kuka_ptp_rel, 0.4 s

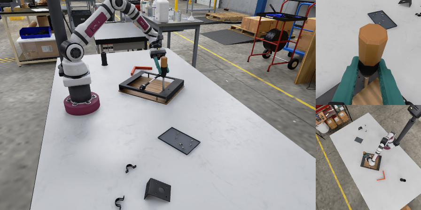R joints -21 46 90 -80 94 -70, 424 -38 160, 0 -83 -56, -100 0 0, 30. Camera 53 -998 575, 29 81 -52, 94 -33 1

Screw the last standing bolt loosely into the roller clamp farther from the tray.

PTP_REL {A1 0.10, A2 -1.79, A3 -0.29, A4 -0.42, A5 1.61, A6 -2.39}
GRIP(0.4)
